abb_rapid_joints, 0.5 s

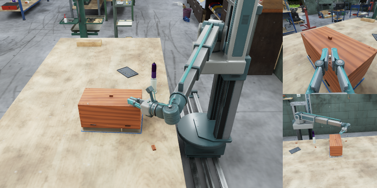R joints -66 83 205 205 -81 -105 -83, 573 645 207, 77 -63 -13, -63 -78 2, 6. Torso joints 605. Base. Camera 527 1648 899, 0 -84 -55, -100 0 0
MoveAbsJ [-66.2,83.3,204.6,204.6,-80.8,-104.8,-82.6], vmax, fine, tool0;
g_MoveTo 6.2;
Set_torso [605.0];
Set_base [0.0,0.0,0.0];

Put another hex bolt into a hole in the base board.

MoveAbsJ [-66.2,82.8,205.1,205.1,-80.9,-104.7,-82.0], vmax, fine, tool0;
g_MoveTo 0.0;
Set_base [0.0,-0.1,0.0];
